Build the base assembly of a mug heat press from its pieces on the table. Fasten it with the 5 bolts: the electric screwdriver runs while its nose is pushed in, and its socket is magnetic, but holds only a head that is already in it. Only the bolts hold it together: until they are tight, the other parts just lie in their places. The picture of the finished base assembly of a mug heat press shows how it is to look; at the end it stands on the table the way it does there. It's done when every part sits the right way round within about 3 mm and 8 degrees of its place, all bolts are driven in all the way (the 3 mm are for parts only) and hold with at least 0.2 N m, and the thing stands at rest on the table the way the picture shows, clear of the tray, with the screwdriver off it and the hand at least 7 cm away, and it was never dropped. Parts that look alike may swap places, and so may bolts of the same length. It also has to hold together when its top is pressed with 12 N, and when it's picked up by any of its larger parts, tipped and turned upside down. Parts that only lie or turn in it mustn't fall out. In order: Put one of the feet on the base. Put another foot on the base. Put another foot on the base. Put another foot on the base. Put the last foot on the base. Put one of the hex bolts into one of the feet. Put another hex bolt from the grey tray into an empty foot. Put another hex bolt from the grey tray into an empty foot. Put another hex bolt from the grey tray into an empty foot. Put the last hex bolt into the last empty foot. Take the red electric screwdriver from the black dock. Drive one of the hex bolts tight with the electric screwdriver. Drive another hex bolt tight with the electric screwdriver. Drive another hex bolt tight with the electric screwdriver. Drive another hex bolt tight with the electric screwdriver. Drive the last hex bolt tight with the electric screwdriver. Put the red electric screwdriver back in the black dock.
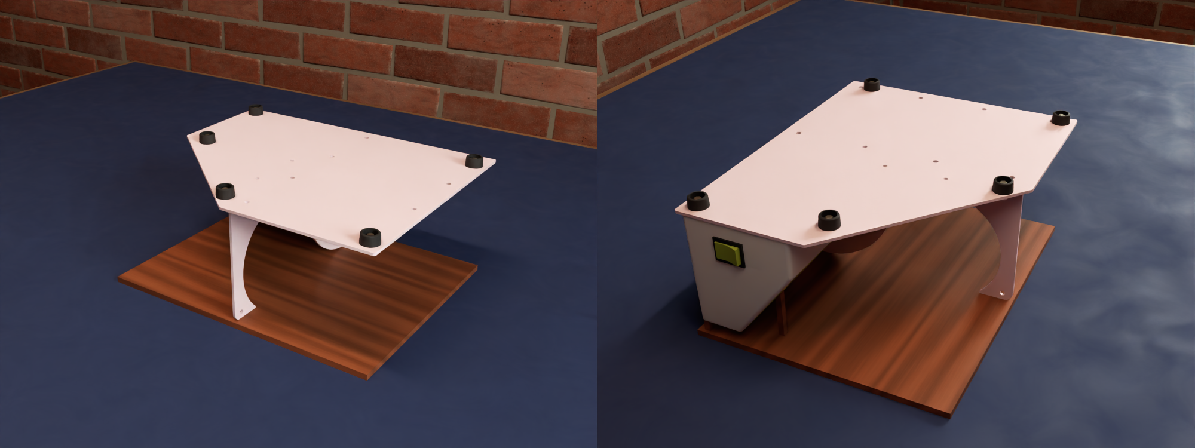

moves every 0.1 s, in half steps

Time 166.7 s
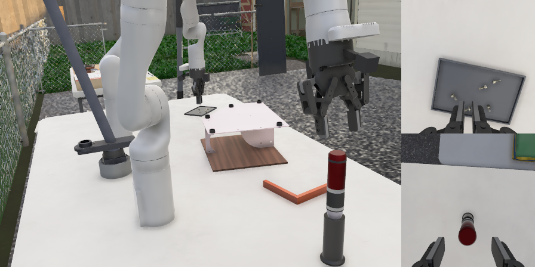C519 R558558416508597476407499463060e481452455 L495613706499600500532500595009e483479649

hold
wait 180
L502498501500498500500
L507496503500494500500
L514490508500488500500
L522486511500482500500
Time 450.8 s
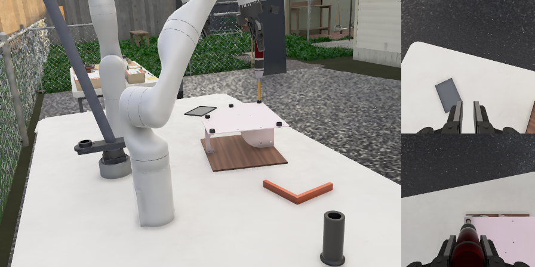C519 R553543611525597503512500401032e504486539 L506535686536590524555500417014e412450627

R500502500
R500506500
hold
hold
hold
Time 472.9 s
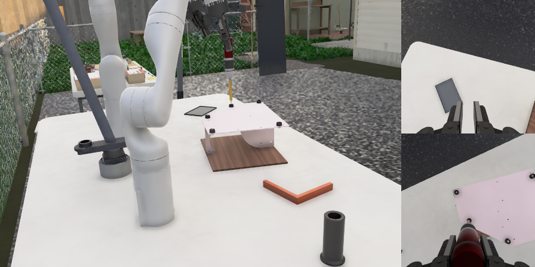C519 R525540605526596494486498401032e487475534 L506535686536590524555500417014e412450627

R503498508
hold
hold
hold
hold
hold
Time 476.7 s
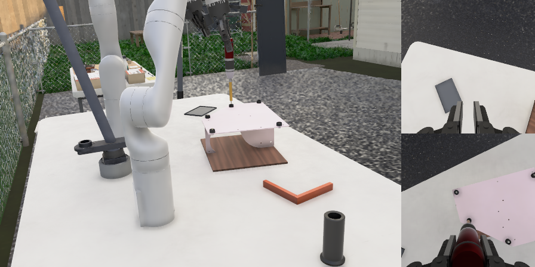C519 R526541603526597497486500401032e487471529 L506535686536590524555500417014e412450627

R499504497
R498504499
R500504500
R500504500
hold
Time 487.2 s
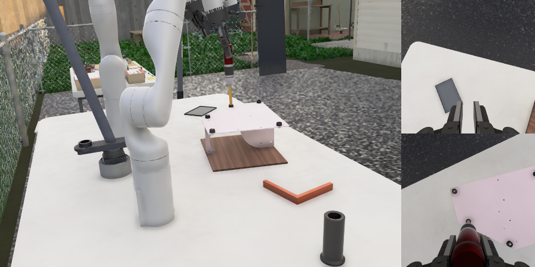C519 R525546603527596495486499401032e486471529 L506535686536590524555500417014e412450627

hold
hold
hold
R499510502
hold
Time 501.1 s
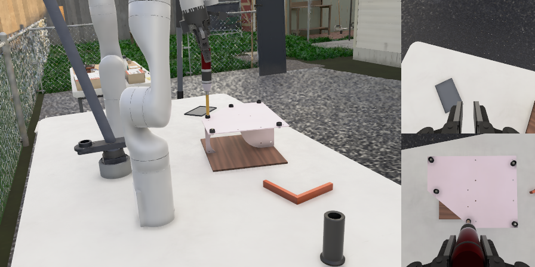C519 R505544573523597502512499401032e475453494 L506535686536590524555500417014e412450627

hold
R498498499
R498500499
R498502499
hold
hold
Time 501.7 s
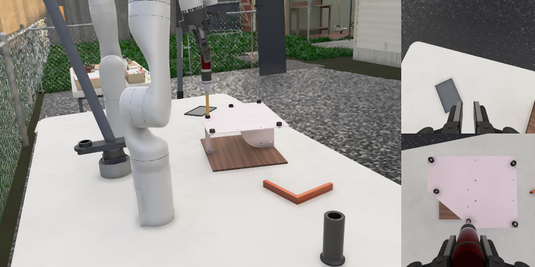C519 R504544573524597502512499401032e475453494 L506535686536590524555500417014e412450627

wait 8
R500500500
R500496500
hold
hold
R500500500
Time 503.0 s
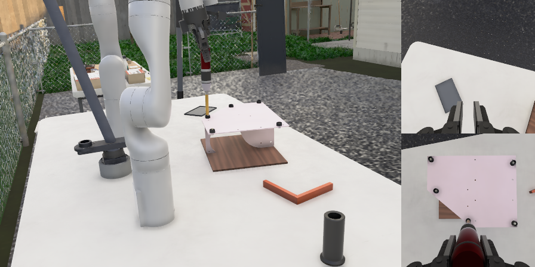C519 R504544573523597502512499401032e475453494 L506535686536590524555500417014e412450627

R500504500
R500504500
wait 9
R500500500
R499494502
R499486502
R499478504
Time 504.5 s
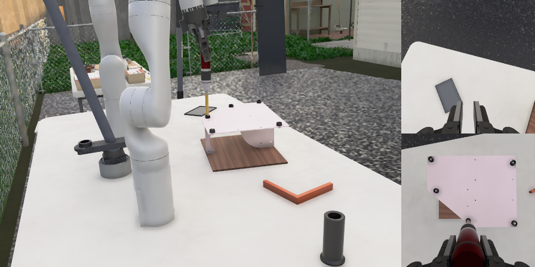C519 R504543573523597502512499401032e475453494 L506535686536590524555500417014e412450627

R493480508501500498500
R487488516500500496500
R486494518500500494500
R491498512
R493498506
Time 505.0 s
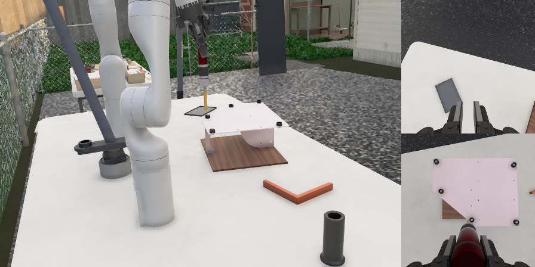C519 R502540576526596502512499401032e474454496 L506535686536590524555500417014e412450627

R497498503
hold
hold
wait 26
R503498497
R507498494499500502500
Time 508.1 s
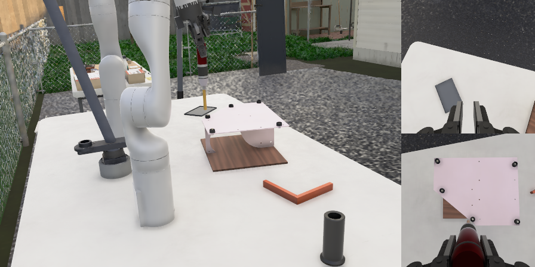C519 R502540576526597502512499401032e474454496 L506535686536590524555500417014e412450627

R513498490500500504500
R518500488500500506500
R516500487
R513500490499500504500
R504500495499500502500
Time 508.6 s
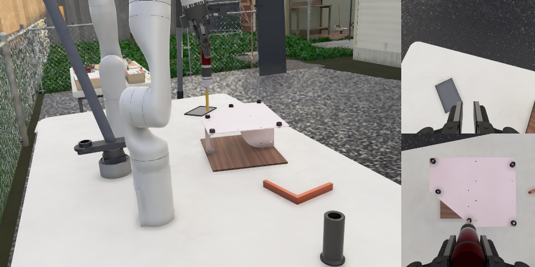C519 R505541574522598502512499401032e475453494 L506535686536590524555500417014e412450627

R503504497
R500506500
R500506500
R500504500
R501502498
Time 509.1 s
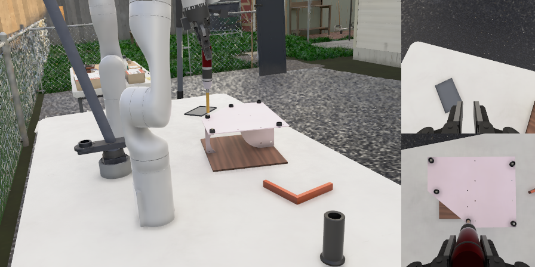C519 R505542573522598501512499401032e476453495 L506535686536590524555500417014e412450627

hold
R500498500
hold
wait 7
R498500499
R496500499501500498500
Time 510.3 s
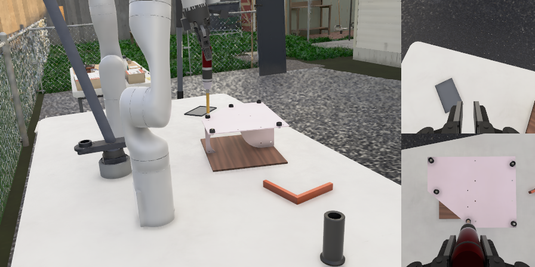C519 R505543573522598501512499401032e476453495 L506535686536590524555500417014e412450627

hold
hold
hold
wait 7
R499498502
hold
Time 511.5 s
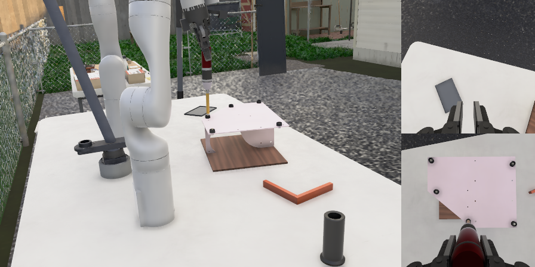C519 R505543573523597502512499401032e475453494 L506535686536590524555500417014e412450627

hold
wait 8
R500500500
R500506500
R500510500
hold
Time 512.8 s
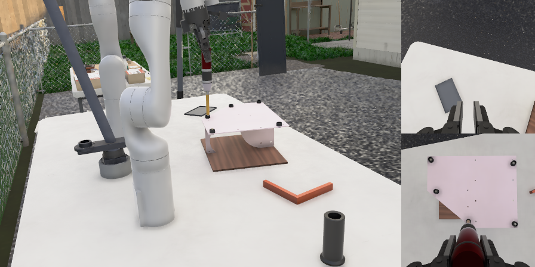C519 R505544573523597502512499401032e475453495 L506535686536590524555500417014e412450627

hold
R500500500
R498500499
R496498499
hold
R498502499
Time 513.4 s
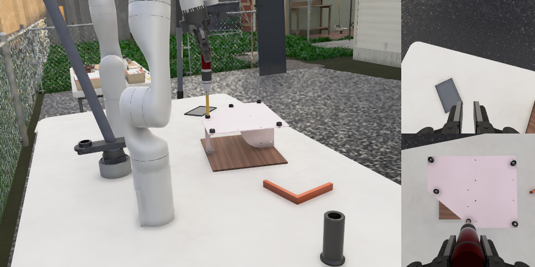C519 R505544573523597502512499401032e475453494 L506535686536590524555500417014e412450627

hold
R500504500
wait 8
R500502500
R500498500
R500496500
hold
hold
R500502500
R500504500
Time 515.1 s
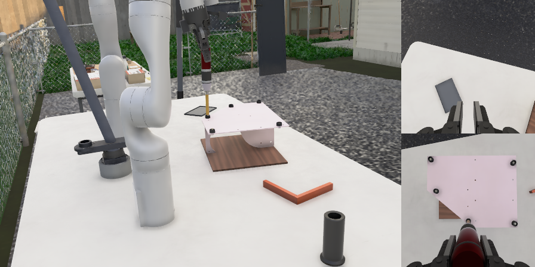C519 R505544573523597502512499401032e475453494 L506535686536590524555500417014e412450627

hold
hold
hold
R500504500
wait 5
R498502499
R498500499
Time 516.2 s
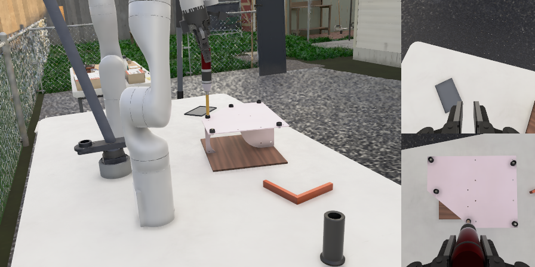C519 R505544573523597502512499401032e475453494 L506535686536590524555500417014e412450627

R498498499500500500500
R498498499
hold
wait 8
R498498499500500500500
hold
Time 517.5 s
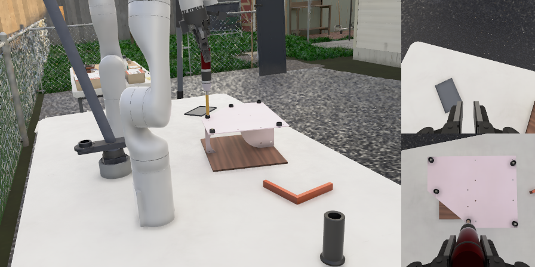C519 R504544573524597502512499401032e475453494 L506535686536590524555500417014e412450627

hold
hold
hold
hold
R500498500
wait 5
R500500500
R500502500
R500504500
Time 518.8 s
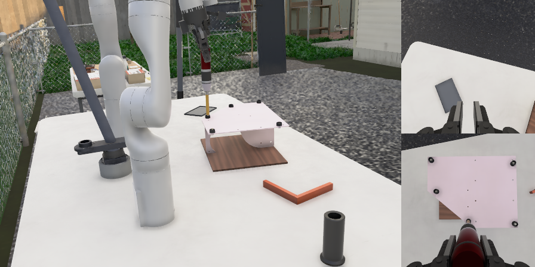C519 R504544573524597502512499401032e475453494 L506535686536590524555500417014e412450627

R502506501499500502500
R502508501
R500510500
R500512500
R500512500
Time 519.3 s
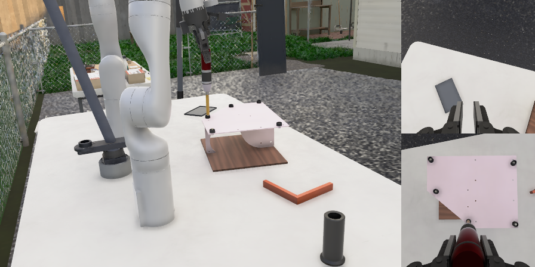C519 R505545573523597502512499401032e475453494 L506535686536590524555500417014e412450627

R500512500499500502500
R500510500
hold
hold
hold
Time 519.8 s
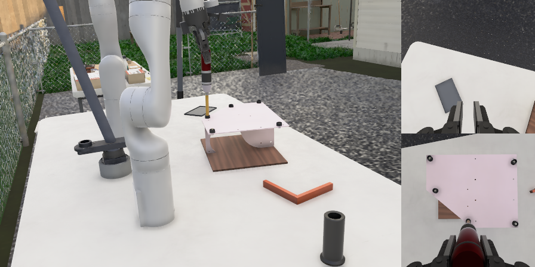C519 R505545573523597501512499401032e475453495 L506535686536590524555500417014e412450627

R500510500
hold
hold
hold
hold
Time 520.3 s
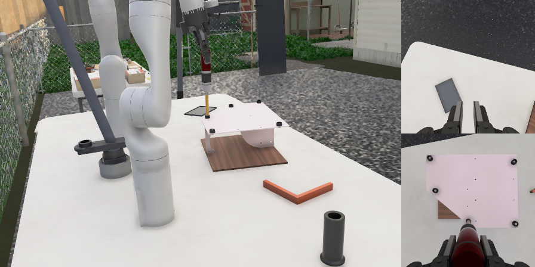C519 R505545573523597501512499401032e475453495 L506535686536590524555500417014e412450627

R501510498
hold
hold
R500510500
hold
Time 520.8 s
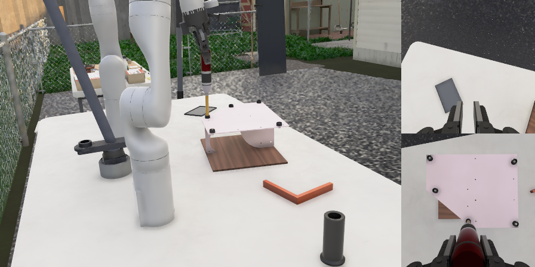C519 R505546573523597502512499401032e475453495 L506535686536590524555500417014e412450627

hold
hold
R502510501
hold
R501510498
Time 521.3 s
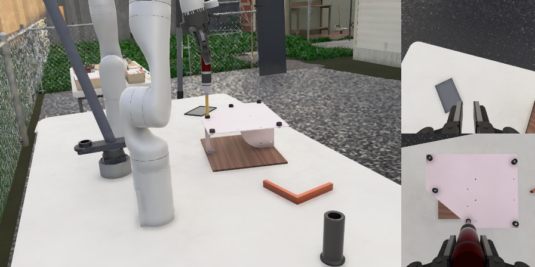C519 R505546573522597501512499401032e475454495 L506535686536590524555500417014e412450627

hold
hold
R500510500
hold
hold
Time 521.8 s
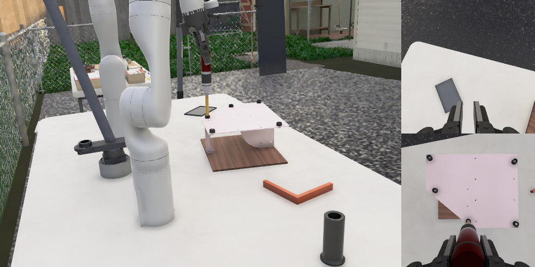C519 R505546573523597502512499401032e475453495 L506535686536590524555500417014e412450627

hold
R503510499
hold
R501510498
R500510500
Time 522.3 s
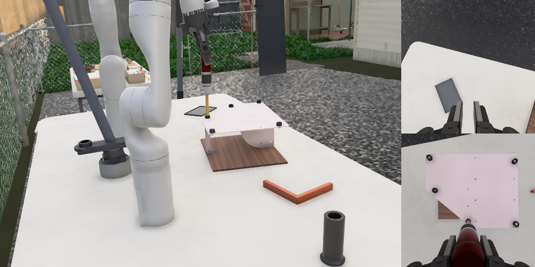C519 R505546573522597502512499401032e475453495 L506535686536590524555500417014e412450627

hold
hold
hold
hold
hold
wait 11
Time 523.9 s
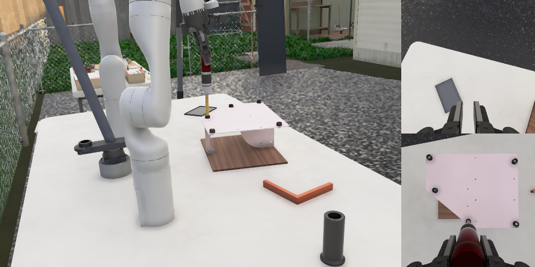C519 R505546573523597501512499401032e475454495 L506535686536590524555500417014e412450627

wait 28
R501506498
R500502500
R500498500
R501492498
R501484492500498500500
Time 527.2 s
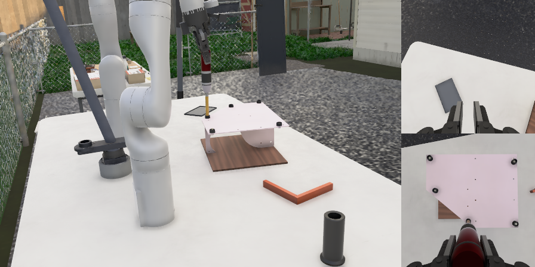C519 R505545573523597502512499401032e475453495 L506535686536590524555500417014e412450627

R501476481500496500500
R501472460498492499500
R500480440501486498500
R499482420503480497500
R495484410501478496500
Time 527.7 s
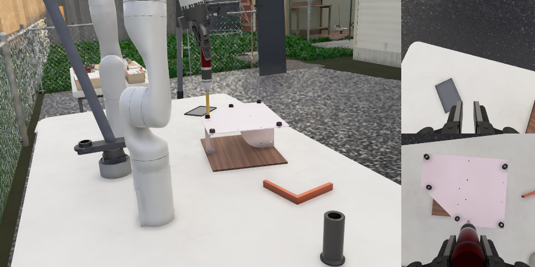C519 R505540561524597505522500403032e471450480 L506535686536590524555500417014e412450627

R495490405499480497500
R494498412499482497500
R497504426501486498500
R500506446500492500500
R500506468
